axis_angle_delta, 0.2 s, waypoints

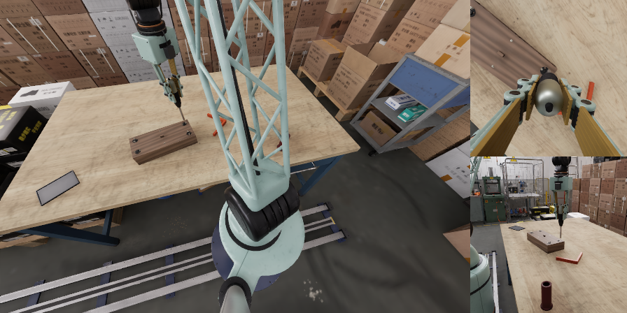R 585 -269 236, 2 -1 -100, 0 -100 1, 35. Base. Camera 17 148 668, 29 -49 -82, -86 -51 0

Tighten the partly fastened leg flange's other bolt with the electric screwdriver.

position: -0.5 0.2 -0.3; gripper: 2.3
base: 0.0 0.0 0.0
